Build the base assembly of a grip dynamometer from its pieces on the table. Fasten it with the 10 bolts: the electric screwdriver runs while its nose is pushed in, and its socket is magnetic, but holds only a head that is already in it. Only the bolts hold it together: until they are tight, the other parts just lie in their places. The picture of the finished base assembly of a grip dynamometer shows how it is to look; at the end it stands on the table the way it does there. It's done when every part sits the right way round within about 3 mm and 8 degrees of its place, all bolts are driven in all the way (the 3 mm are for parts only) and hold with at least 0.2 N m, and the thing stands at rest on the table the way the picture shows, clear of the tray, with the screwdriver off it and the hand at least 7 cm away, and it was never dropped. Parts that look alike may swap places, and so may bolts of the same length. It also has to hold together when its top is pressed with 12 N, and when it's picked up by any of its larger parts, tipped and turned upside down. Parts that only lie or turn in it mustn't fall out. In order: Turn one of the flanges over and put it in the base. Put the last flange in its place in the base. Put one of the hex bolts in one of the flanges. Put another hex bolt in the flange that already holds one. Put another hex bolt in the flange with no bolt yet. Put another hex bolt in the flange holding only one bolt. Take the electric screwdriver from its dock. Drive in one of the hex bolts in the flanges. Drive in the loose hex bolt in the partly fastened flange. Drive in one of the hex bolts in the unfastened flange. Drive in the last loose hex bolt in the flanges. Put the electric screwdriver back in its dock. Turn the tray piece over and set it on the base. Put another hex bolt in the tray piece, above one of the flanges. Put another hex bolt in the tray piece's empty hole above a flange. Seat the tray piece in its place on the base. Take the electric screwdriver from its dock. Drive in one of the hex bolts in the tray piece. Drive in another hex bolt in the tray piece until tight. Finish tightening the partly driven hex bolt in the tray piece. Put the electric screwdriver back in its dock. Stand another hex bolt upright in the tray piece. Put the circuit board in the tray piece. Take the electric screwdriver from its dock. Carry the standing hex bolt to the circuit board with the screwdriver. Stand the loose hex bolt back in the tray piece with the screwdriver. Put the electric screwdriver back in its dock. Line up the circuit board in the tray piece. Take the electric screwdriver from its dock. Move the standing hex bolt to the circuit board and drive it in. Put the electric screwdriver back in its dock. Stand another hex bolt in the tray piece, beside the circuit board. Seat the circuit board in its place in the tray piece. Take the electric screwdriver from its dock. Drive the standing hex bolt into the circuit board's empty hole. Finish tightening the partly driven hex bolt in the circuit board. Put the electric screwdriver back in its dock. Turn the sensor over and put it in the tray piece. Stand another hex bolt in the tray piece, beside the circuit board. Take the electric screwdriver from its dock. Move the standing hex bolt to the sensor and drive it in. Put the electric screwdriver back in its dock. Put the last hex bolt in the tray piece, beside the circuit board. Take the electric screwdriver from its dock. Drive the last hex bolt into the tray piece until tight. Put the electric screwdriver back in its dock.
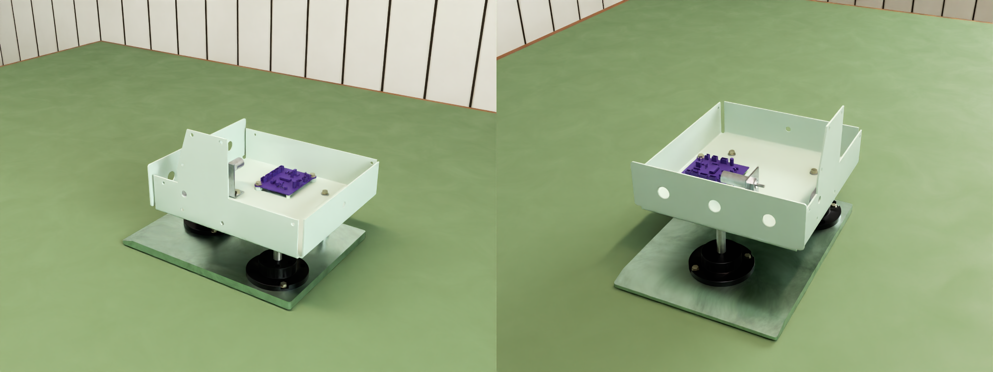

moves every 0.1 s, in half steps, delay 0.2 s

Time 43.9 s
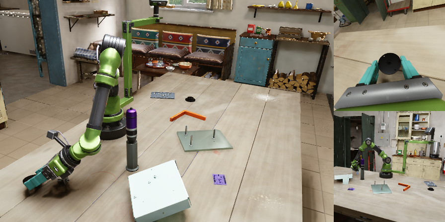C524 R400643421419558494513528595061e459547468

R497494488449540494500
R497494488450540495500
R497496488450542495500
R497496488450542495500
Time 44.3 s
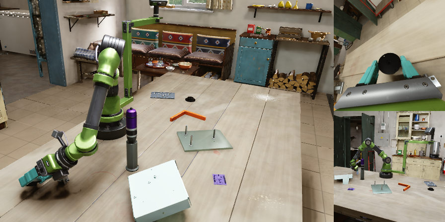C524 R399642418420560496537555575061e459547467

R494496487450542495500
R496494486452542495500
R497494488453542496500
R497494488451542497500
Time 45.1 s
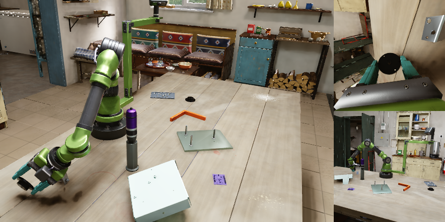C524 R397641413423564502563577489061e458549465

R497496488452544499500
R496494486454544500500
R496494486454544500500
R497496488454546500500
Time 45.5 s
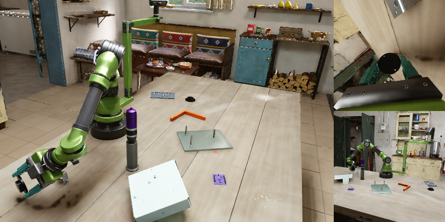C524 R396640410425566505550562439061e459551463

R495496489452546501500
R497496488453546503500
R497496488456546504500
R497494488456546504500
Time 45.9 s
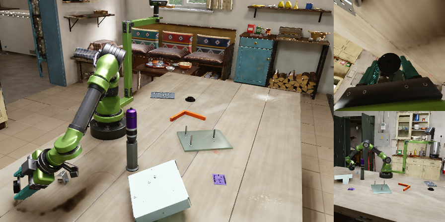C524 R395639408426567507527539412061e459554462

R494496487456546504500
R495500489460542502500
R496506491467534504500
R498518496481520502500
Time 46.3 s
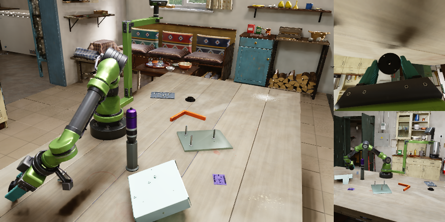C524 R394639405428569511491506401061e460557460

R499526498494508501500
R500518500
hold
hold
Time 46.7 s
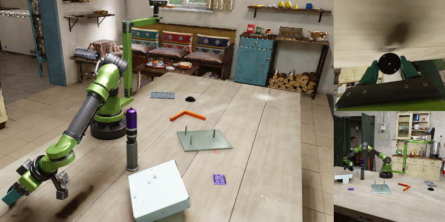C524 R394643405429569511485500401061e461560458

hold
hold
hold
hold
hold
hold
R500500500
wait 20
R500502500501500502500
R500508500503502507500
R499512498502502510500
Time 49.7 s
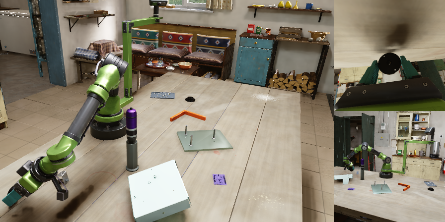C524 R394643405428569511485501401061e461560458

R501512497
R502508499
R502504499
R504504498499500494500
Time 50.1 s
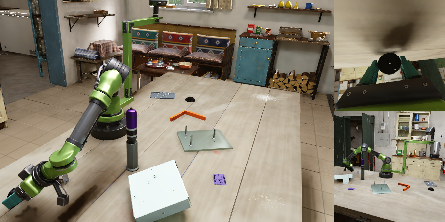C524 R394645405425565513484501401061e463564456

R508504499498500481500
R512506497497500473500
R510504498494500472500
R513504499494500472500
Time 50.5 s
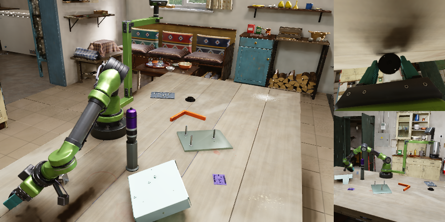C524 R396646404433573512484502401061e459560457

R510504498495500469500
R510504498495500469500
R510506498494500472500
R510508498494500472500e470486506
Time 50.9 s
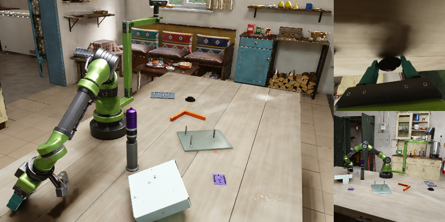C524 R398647404450586509484502401061e450554459

R508508499496500471500e475492502
R506508499496500471500
R506510499494500472500e472496501
R506510499494500472500e476500500
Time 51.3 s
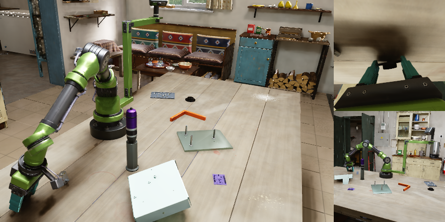C524 R400648404467594507485502401061e443552460

R504510500497500473500e481506495
R502512499496500471500e487512490
R500512500494500472500e494518487
R500510500495500478500e497516488
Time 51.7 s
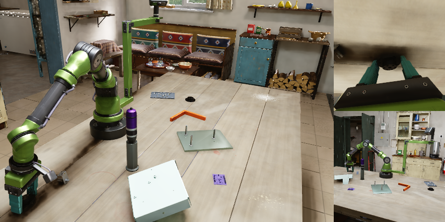C524 R401650404487599504485502401061e439553459

hold
R500500500
hold
hold
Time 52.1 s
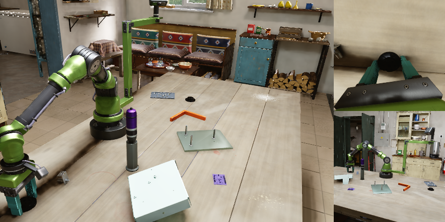C524 R401652404499600501485501401061e439555458

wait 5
R502500499500500500515
R502500499500500500510e507504497
hold
hold
hold
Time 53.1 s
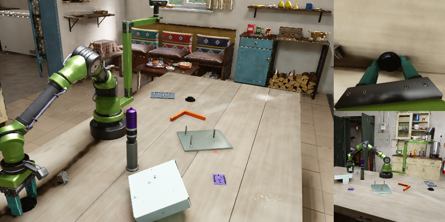C524 R401652404499600501485501401061e440555458

hold
R500498500500500500503
R500488500e507498501
R500474500500500500506e516496502
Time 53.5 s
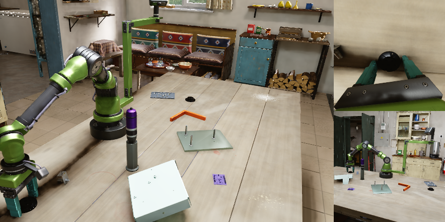C524 R401652404499600501485501401071e440555458

R500468500
R500470500e513494505
R500482500
hold
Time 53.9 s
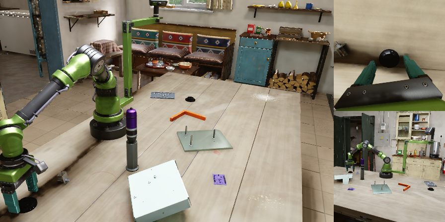C524 R401645404499600501485501401077e443554459

hold
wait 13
R500500500500500500503
R500490500
R500474500500496500492e512498503
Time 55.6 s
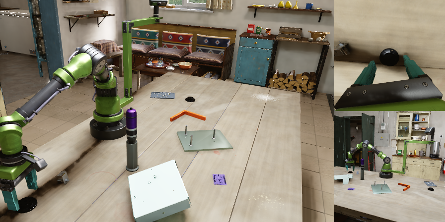C524 R401645404499600501485501401077e443554459

R502470499500486500500e520500500
R503482501499470498484e515502500
R499492503499458498500e509500500
R499496503500450500490
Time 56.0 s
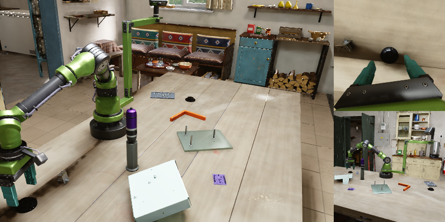C524 R401641404500600501495501400073e446554459

R500498500498452501500e499494503
R498498501498458501500
R500506500500470500500e504504498
R498516501500486500500
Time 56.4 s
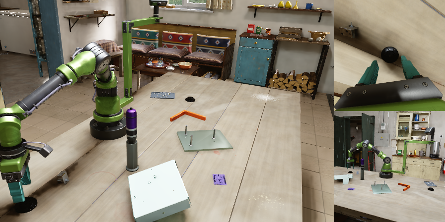C524 R401640404499600500529500404063e446553460

R500518500500496500500e508514492
hold
R500502500
hold
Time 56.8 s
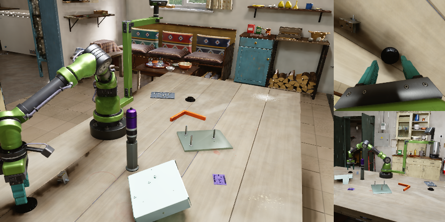C524 R401643404499600500536500407063e447555459

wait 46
R500502500500498500496
R504518498
R506534498
R504538498
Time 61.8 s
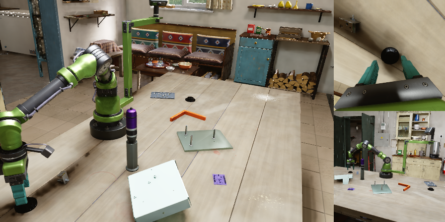C524 R401644404499600500536500407063e447555458

R501534497
R499520498500500500496
hold
R500500500500500500496
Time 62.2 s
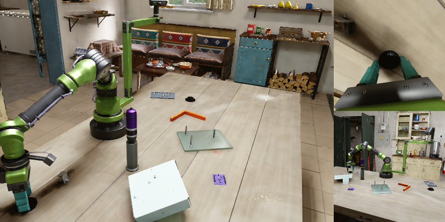C524 R401651403499600500536500407055e447559456

hold
R502500499500500500496
hold
R500500500500500500496
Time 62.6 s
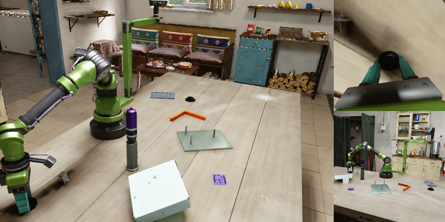C524 R401651404499600500536501407047e447559456

hold
R500500500500500500496
hold
R500500500500500500496
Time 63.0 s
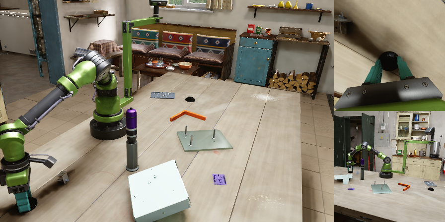C524 R401651403499600500536501407039e447559456

hold
R500500500500500500496
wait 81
R500492500
R503472501498498501500
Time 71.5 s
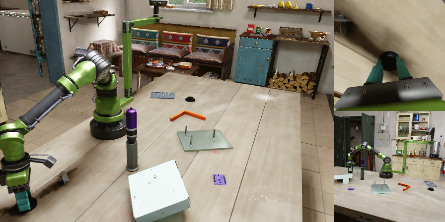C524 R401651403499600500536501407037e447559456

R516456502497492499500
R548452505497478499500
R576454510497466499500
R593456514497458499500
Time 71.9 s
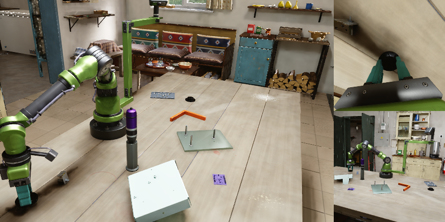C524 R408642404500600498546499411037e449553460

R599456516497456499500
R601458517498456501500
R602458519498454501500
R601458522497454499500
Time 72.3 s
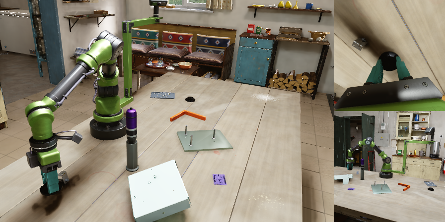C524 R429633408500600496572497430037e458542471

R600460524497454499500
R598462525496454500500
R599466527496454502500
R597472532496452502500
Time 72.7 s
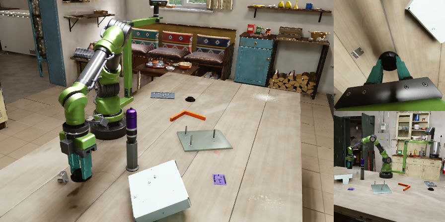C524 R450625413502600493591496459037e462534484

R597478537496452502500
R594482542496452502500
R596486546496452502500
R596490550494452502500
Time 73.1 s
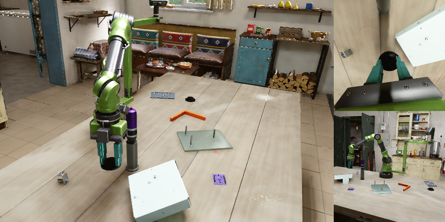C524 R471621421503600491600497494037e463530494

R596492555494452502500
R593494560494452502500
R592496562495454504500
R592496562495454504500
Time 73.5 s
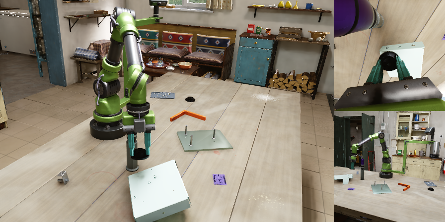C524 R489620431504599488597499525037e463527503

R591498565495454504500
R588500567495452504500
R586502567495452504500
R584500568495452504500
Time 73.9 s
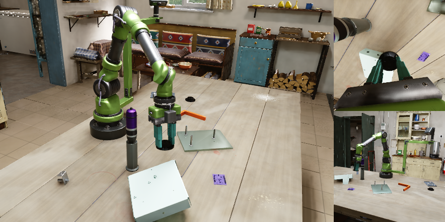C524 R508619445505599486582504556037e465526508

R580500570493452505500
R577502571493452505500e523504523
R575504577493450505500
R570508581494450507500
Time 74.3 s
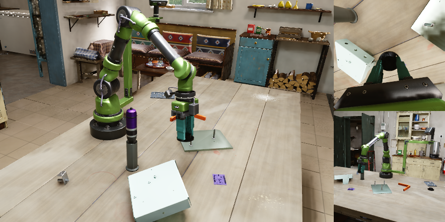C524 R525620460506598484557510581037e468527512

R564510583494452507500
R562512587494452507500
R559514592492450506500
R557518595492452508500
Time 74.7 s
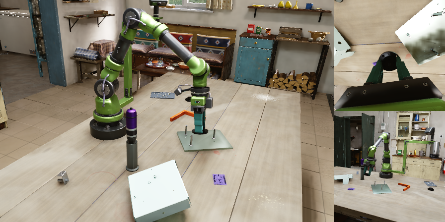C524 R541622480508598481519517597037e473528517

R555518596492452508500
R553518593492452508500
R553516586494454507500
R547516578495458509500
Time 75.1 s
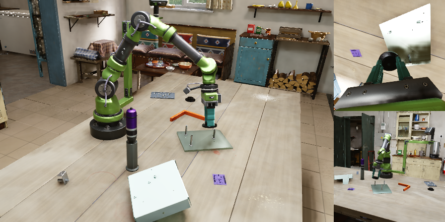C524 R553626500509597478483523596037e480531522

R535518561496468506500
R519528533497482503500
R506528508
R500516500
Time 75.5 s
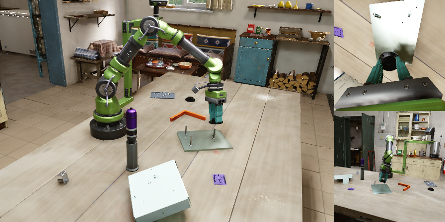C524 R559632511509597478464524590037e486536526

hold
hold
hold
hold
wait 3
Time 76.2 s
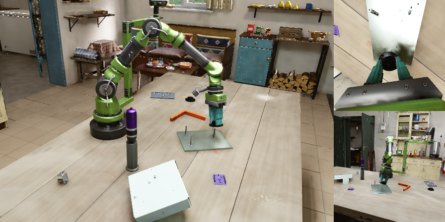C524 R559633511510597478464524590037e487537526

hold
R500500500
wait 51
R499502498
R496508495
R495514493499502498500
R495516493
R494512496
R497508497
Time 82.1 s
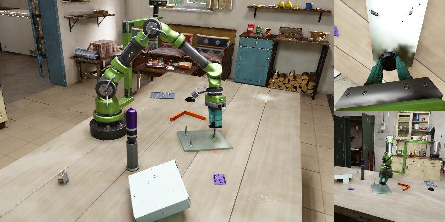C524 R558636510510597478465525590037e488537526

R499504498
R499504498
R499504498
hold
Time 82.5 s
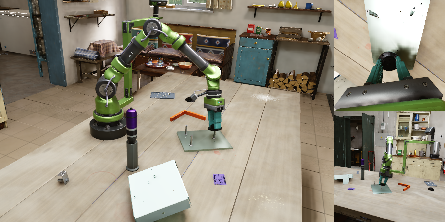C524 R558637509510597477465525590037e488537526

hold
hold
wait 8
R501500497
hold
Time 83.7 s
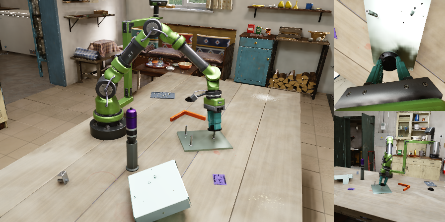C524 R558637509510597478465525590037e488537526

R500500496
R501500497502500499500
R501500497505500502500
R501500497508500503500
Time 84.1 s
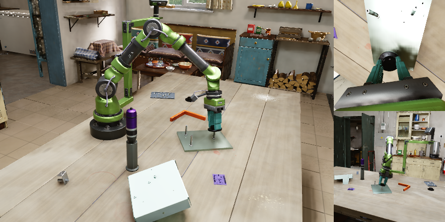C524 R558637509510597478465524591037e488537525

R500500496513500505500
R500502496518500507500
R500502496518500507500
R501502497516502506500
